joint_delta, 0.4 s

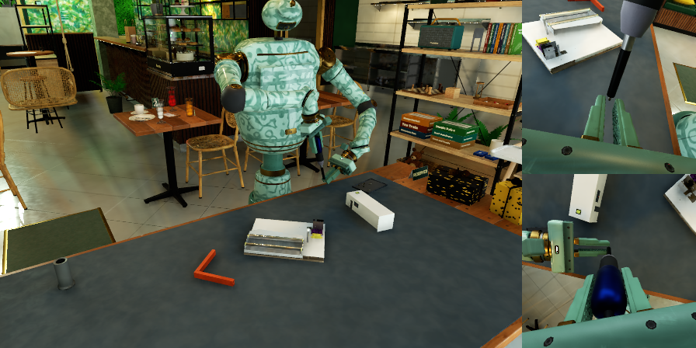R joints 81 27 -94 117 99 -82 96, 347 -12 1034, 0 29 -96, 33 -91 -27, 35. L joints 32 41 -70 95 112 -41 117, 348 47 882, 1 -84 -55, -100 -1 0, 12. Torso joints 441. Base. Camera 1427 -906 1505, -79 47 -39, 51 86 0

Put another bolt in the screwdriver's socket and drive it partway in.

R509505504504514496494490 L502503498503493499499500 B500500500
